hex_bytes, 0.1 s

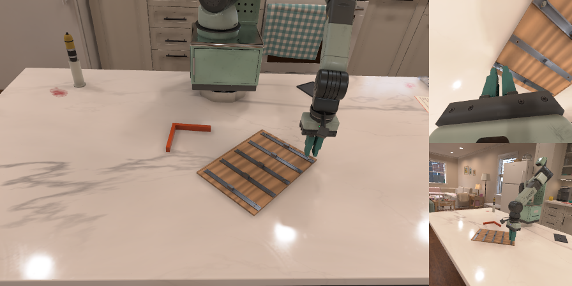R 317 605 733, 0 100 0, -100 0 5, 13. Camera 649, 3 62 78, 100 -4 0

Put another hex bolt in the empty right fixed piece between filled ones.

7F77FA7F98018017E3DD9
